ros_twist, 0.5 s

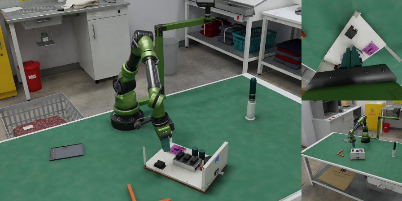R 430 -17 108, 3 16 -99, -97 23 1, 5. Camera 1417 -569 905, -79 40 -46, 47 88 -4

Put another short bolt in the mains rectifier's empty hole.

twist: {linear: {x: 0.051, y: 0.046, z: -0.012}, angular: {x: 0.19, y: 0.01, z: 0.66}}
gripper: {position: 0.006}
